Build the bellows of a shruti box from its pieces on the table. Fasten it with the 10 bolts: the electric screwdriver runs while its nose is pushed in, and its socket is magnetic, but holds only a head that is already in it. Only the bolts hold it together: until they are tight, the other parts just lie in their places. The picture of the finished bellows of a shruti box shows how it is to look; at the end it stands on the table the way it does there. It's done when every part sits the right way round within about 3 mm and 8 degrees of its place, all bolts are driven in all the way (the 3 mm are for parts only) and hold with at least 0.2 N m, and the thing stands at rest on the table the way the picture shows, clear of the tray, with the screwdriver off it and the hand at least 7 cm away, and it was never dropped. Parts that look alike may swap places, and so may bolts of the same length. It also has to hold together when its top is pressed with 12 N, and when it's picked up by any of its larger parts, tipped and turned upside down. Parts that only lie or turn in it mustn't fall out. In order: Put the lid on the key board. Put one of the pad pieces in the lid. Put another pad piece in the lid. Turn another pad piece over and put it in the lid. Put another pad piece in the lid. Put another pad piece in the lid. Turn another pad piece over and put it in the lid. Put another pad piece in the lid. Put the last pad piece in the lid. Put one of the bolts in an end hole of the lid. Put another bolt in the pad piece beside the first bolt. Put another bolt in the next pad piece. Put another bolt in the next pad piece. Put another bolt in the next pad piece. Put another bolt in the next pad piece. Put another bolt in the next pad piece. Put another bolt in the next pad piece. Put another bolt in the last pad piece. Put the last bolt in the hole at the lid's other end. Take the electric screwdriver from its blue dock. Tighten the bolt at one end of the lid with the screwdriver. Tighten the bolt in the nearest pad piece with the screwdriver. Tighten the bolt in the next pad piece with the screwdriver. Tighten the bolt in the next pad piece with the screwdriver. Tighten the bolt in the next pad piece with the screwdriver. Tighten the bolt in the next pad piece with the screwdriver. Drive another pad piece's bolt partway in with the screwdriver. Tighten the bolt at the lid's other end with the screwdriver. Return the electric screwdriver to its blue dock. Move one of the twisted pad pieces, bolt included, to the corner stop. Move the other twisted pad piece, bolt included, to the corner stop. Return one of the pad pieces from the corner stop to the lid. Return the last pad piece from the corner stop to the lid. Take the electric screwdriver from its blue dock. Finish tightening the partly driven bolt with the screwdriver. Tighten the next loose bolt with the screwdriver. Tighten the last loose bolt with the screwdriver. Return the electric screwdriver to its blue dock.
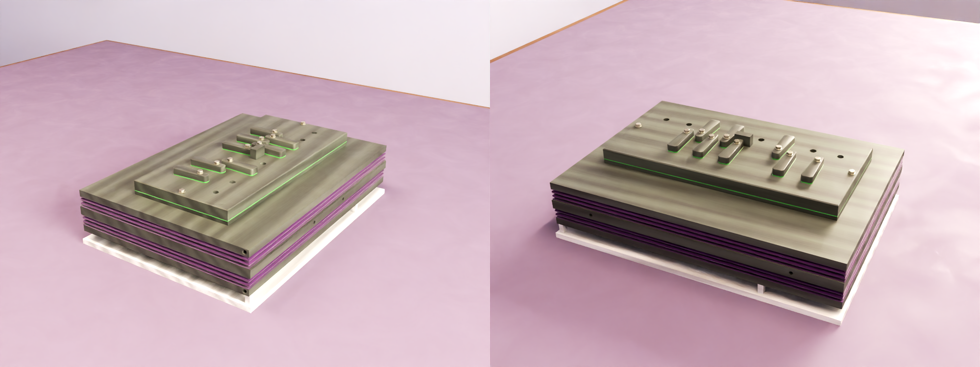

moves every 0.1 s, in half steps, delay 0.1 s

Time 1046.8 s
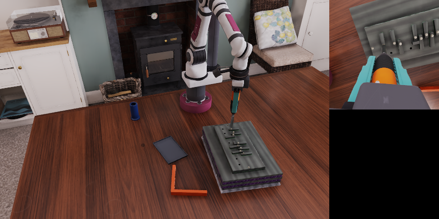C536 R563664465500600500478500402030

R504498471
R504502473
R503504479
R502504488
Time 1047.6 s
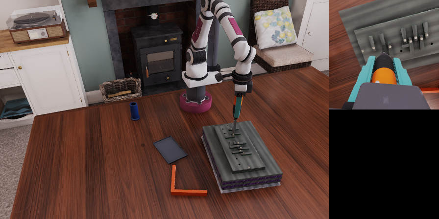C536 R564665459499600500478500402030

R500502502
hold
R500500500
hold
hold
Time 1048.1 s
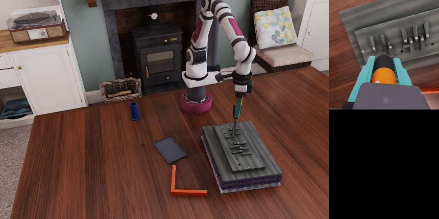C536 R564666459500600500478500402030

hold
hold
hold
hold
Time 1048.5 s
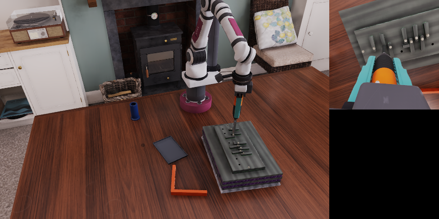C536 R564666459500600500478500402030

R500498500
R500496500
R500494498
hold
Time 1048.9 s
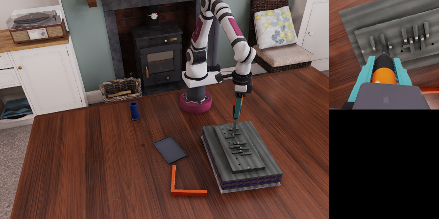C536 R564665459500600500478500402030

hold
R500500500
R500502500
hold
R500500502
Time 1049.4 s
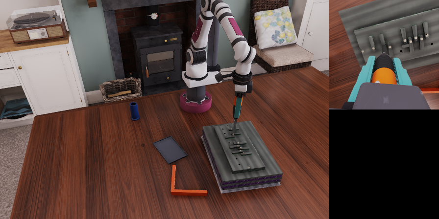C536 R564666459500600500478500402030

hold
hold
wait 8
R502500498
R502504498
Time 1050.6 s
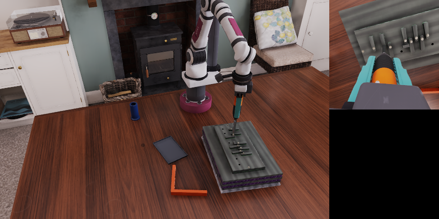C536 R564666459500600500478500402030

R500506500
R498508500
R498508500
hold
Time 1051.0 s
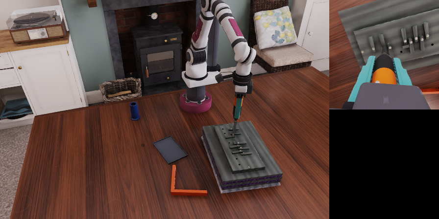C536 R564666459500600500478500402030

hold
hold
R500502502
R500500500
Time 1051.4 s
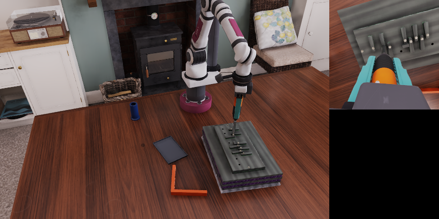C536 R564666459499600500478500402030

R502500500
hold
hold
hold
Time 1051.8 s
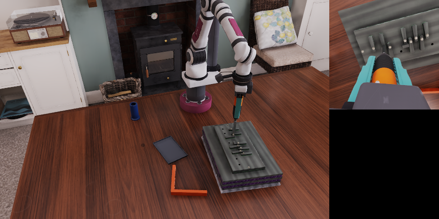C536 R564666459499600500478500402030

hold
hold
hold
hold
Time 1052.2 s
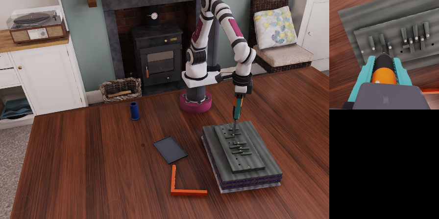C536 R564666459499600500478500402030

hold
hold
hold
hold
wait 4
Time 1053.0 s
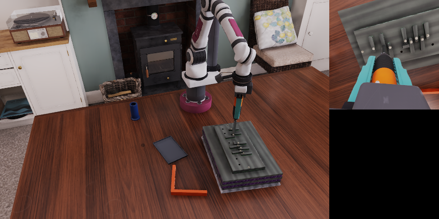C536 R564666459499600500478500402030

hold
hold
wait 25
R500502500
R500504500
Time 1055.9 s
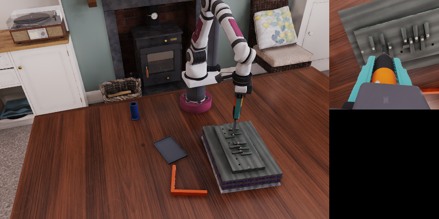C536 R564666459499600500478500402030

R500508502
R500512502
R498512502
R498512500
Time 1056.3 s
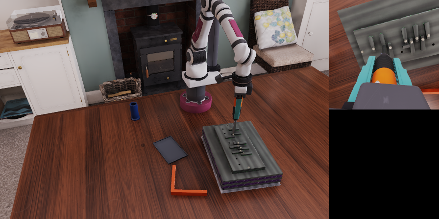C536 R564667459499600500478500402030

hold
hold
R500510502
hold
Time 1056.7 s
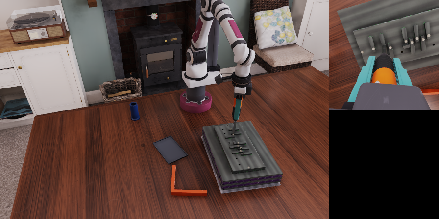C536 R564668459499600500478500402030

R498512500
hold
hold
R500512502
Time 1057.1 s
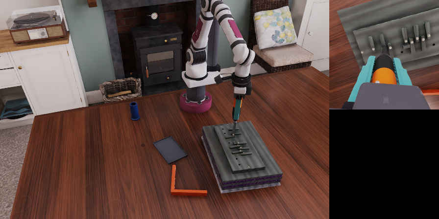C536 R563668459500600500478500402030

hold
hold
R500510500
hold
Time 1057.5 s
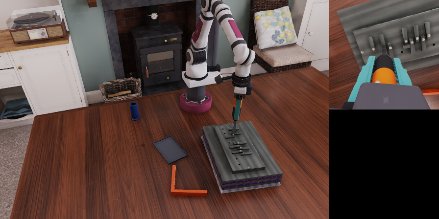C536 R564668459499600500478500402030

R500510500
hold
hold
R500510500
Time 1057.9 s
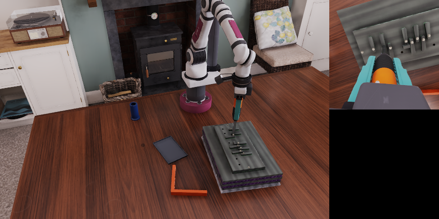C536 R564668459499600500478500402030

hold
R500510500
R500512498
hold
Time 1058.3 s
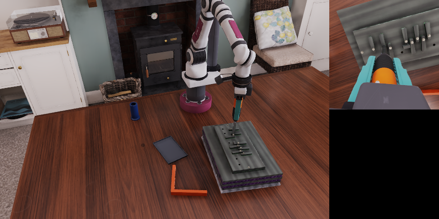C536 R564668459499600501478500402030

R498512500
hold
hold
hold
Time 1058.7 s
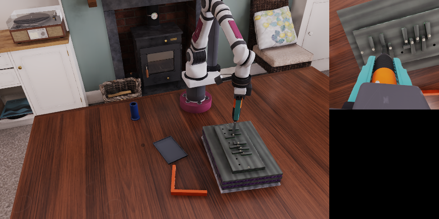C536 R563668459500600500478500402030

R500512498
hold
hold
R500512500
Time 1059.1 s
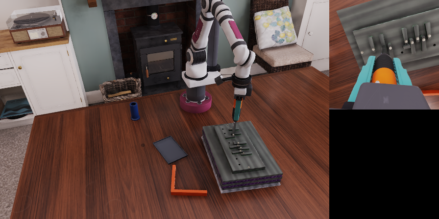C536 R564668459500600501478501402030

hold
hold
hold
hold
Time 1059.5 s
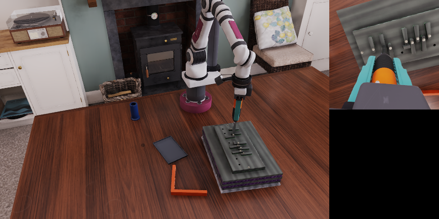C536 R564669459499600501478501402030

hold
hold
hold
hold
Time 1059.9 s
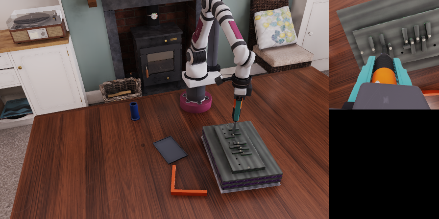C536 R564669459499600501478501402030

hold
hold
hold
R500510498
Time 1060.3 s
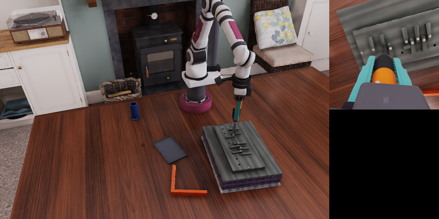C536 R564669459499600501478501402030

hold
hold
hold
hold
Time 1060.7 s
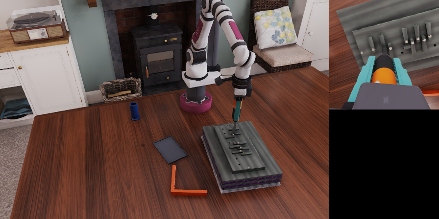C536 R564669459499600501479501402030

R500510498
hold
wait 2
R500508498
R500504500
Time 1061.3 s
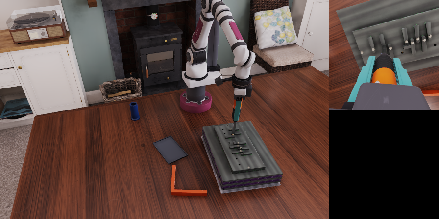C536 R564669459500600501478501402030

R500500500
R498498500
R498498500
hold
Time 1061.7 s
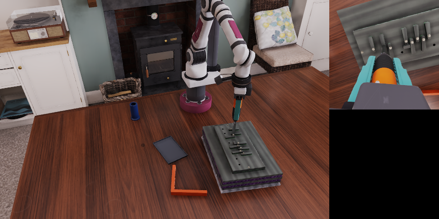C536 R563668459500600500478500402030

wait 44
R500498498
R500492498
R498482498
R497474494
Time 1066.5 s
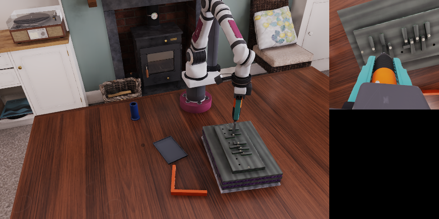C536 R563666459500600500478500402030

R496478488
R493488483
R493496481
R498504488
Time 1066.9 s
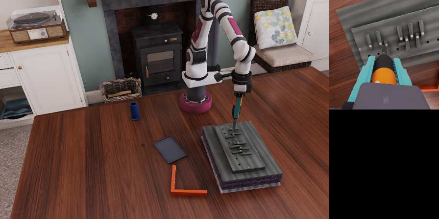C536 R562664455500600501478500402030

R501506496
R502504498
R500504500
R500504500
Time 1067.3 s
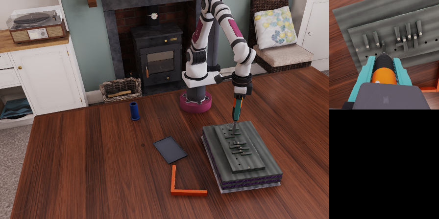C536 R562665455499600500478500402030

R502502500
hold
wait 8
R498498500
R498496500
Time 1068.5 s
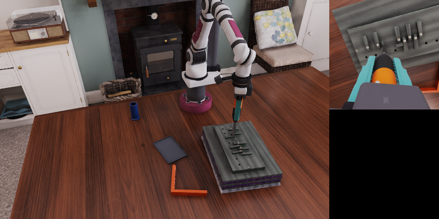C536 R562665455500600500478500402030

R500496502
hold
hold
R500500500
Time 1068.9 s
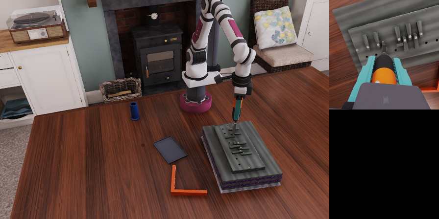C536 R562665455500600500478500402030

R502502500
R500502500
R500502500
hold
hold
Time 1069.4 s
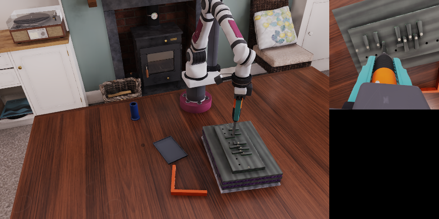C536 R563666455500600500478500402030

hold
hold
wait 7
R500500500
R498502500
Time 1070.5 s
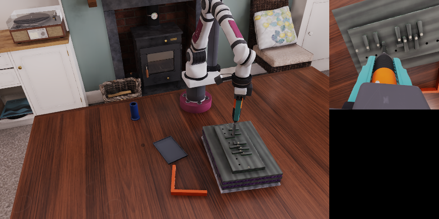C536 R563666455500600500478500402030

hold
hold
hold
hold
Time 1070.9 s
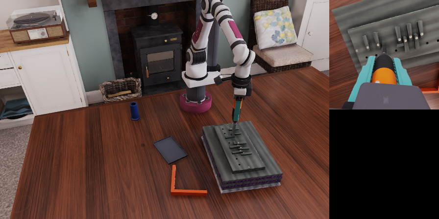C536 R562666455500600500478500402030

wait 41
R500500500
R500502500
R500504500
R500508502
R500512502
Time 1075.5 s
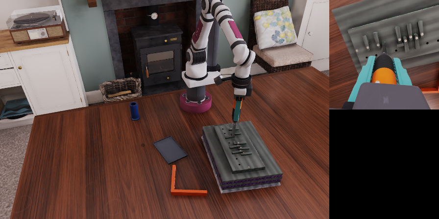C536 R562667455500600500478500402030

R500514500
R498514500
R498512502
hold
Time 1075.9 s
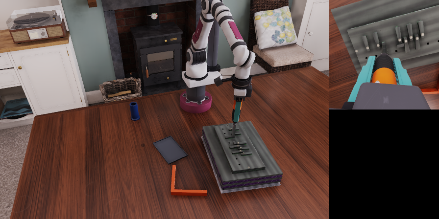C536 R562667455500600500478500402030

R498512502
R498512500
hold
R498512500
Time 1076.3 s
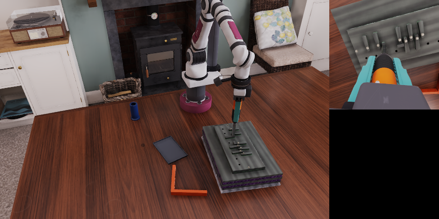C536 R562668455500600500478500402030

hold
R500512500
hold
hold
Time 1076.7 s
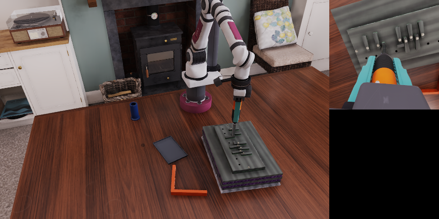C536 R562668455500600500478500402030

R498514500
hold
hold
hold
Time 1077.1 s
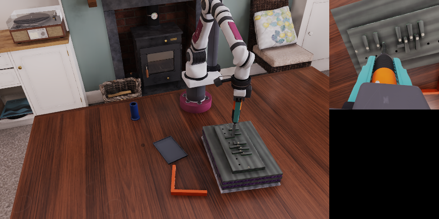C536 R562668455500600500478500402030

hold
hold
R500512498
hold
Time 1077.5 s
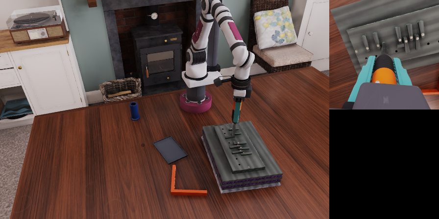C536 R562668455500600500478500402030

hold
R498512500
hold
hold
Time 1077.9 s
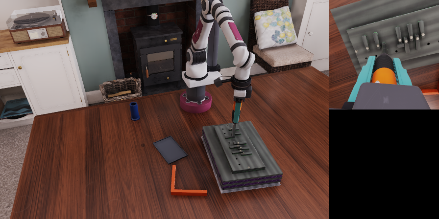C536 R562668455500600501478501402030

hold
hold
hold
hold
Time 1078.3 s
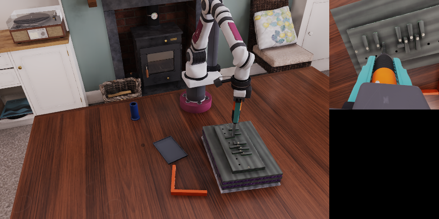C536 R562668455500600501478501402030

hold
R500512500
hold
hold
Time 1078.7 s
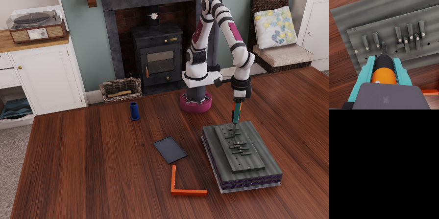C536 R562668455500600501478500402030

R498512500
hold
hold
hold
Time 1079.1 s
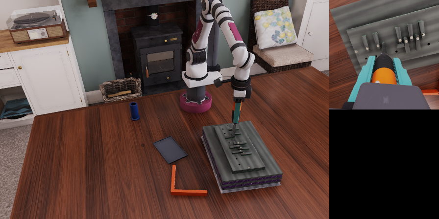C536 R562669455500600501478500402030

hold
hold
R500512500
hold
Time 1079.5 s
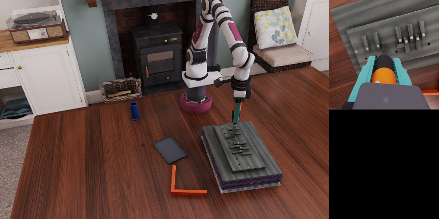C536 R562669455500600501478500402030

hold
hold
R500512500
hold
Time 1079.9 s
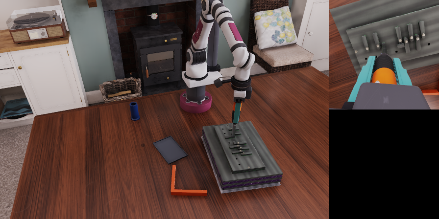C536 R562669455499600501478500402030

R502512500
hold
R500512500
hold
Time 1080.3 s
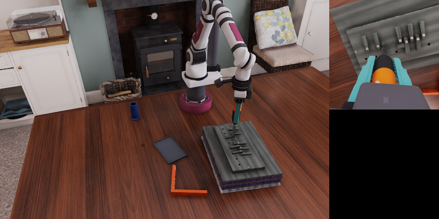C536 R562669455499600501478500402030

hold
hold
R498510502
R498506502
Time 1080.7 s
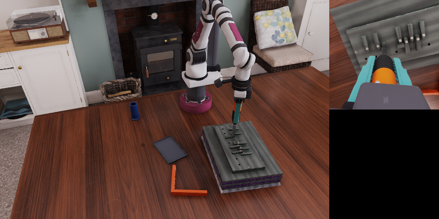C536 R562669455499600501478500402030

R500500502
R500498500
R500498500
hold
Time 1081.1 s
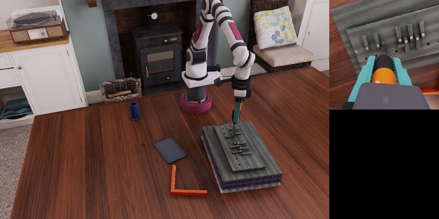C536 R562668455499600500478500402030

hold
hold
hold
hold
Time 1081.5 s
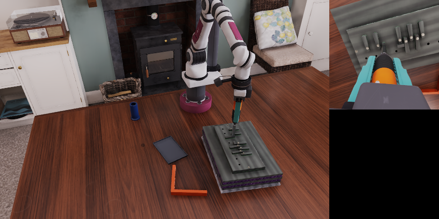C536 R562668455500600500478500402030

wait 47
R500496500
R500490500
R496476499
R488464500
R472460504500502500500
